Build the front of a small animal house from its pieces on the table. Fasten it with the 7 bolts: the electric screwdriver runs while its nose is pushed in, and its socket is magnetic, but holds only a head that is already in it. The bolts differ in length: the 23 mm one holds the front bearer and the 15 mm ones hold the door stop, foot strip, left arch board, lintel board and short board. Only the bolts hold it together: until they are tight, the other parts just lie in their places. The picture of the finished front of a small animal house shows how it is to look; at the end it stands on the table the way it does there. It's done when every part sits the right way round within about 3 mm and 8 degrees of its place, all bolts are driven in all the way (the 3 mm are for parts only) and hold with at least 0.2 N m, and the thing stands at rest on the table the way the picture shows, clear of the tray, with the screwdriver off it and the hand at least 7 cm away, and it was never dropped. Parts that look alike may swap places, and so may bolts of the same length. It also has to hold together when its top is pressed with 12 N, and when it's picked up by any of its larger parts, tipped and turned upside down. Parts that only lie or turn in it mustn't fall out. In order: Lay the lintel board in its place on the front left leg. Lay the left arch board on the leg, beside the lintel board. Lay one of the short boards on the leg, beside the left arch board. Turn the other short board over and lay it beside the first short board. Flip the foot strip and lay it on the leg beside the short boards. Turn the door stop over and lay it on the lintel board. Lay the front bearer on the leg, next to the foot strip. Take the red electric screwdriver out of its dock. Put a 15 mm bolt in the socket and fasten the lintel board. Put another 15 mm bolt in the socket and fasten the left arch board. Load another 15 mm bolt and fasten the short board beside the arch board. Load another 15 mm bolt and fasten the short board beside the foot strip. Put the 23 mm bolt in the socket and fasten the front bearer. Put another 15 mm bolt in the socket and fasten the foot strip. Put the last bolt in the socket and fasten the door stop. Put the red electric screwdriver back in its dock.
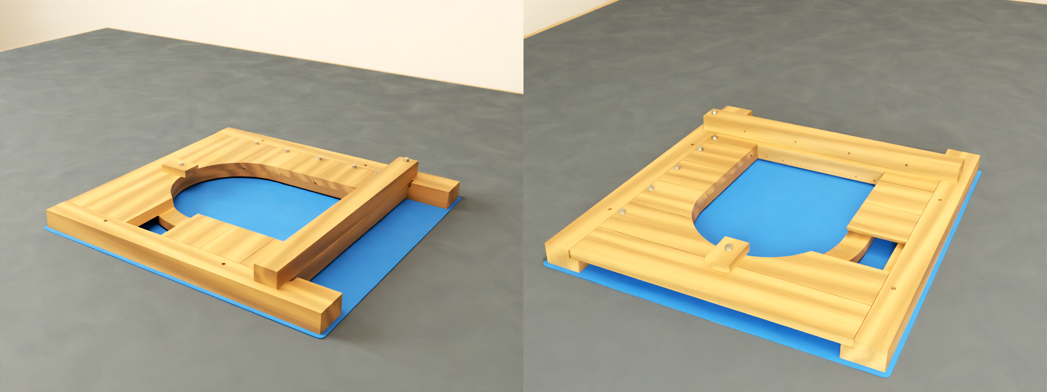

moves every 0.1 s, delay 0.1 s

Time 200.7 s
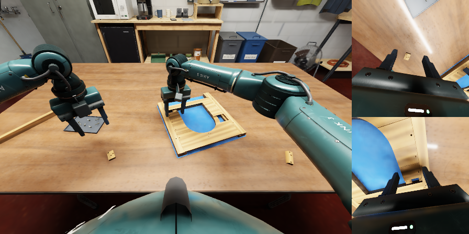C544 R502598354496600496405495470061e562543308 L435583318500600500577500564066e379544271 E500544

R524487487499516499500
R534492484499523499500
R540496482499527499500
R544499480499529499500
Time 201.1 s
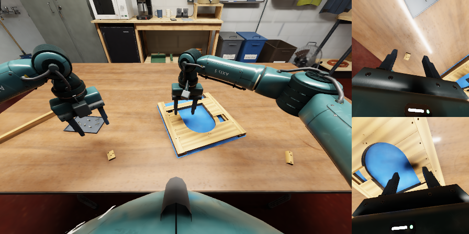C544 R514593348496600497400495497061e575541306 L435583318500600500577500564066e379544271 E500544

R544500479499530498504
R544501478499530498500
R544501478499530499504e542497478
R545500478499530499500
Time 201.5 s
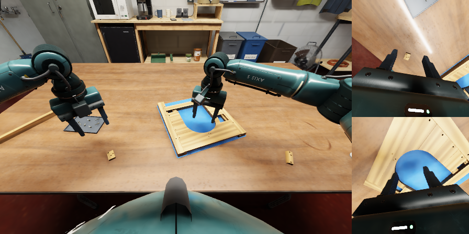C544 R533593339496600498409498541069e595541299 L435583318500600500577500564066e379544271 E500544

R545500478499530499500 L500500500
R545502478499530499500
R544500478499529499500
R544500477499529499500
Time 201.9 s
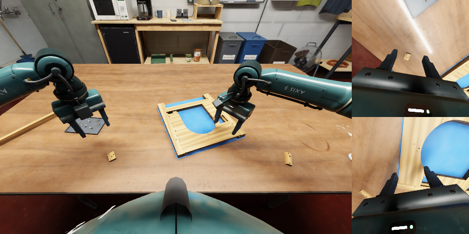C544 R553595329497600498436499577069e613542286 L435585318500600500577500564066e379544271 E500544

R544499478499530499504
R543499479499530498500
R543499480499530498500
R544500480500530499500
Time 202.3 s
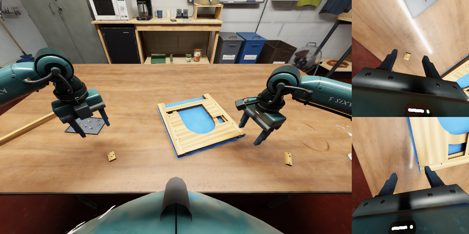C544 R572595319498600499477501597073e626542270 L435584318500600500577500564066e379544271 E500544

R544500479500529499500
R544499479500529499500
R543500479500529499500e512502456
R538504480500525499500
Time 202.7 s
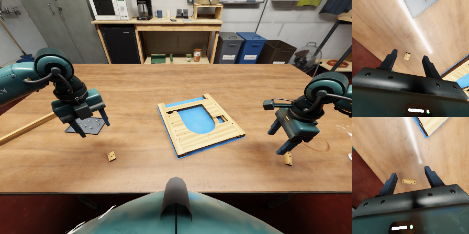C544 R591594310498600500522500598073e634540251 L435584318500600500577500564066e379544271 E500544

R531508483500520500500
R521510490500514500500
R512513494500508499500
R505511498500503499500
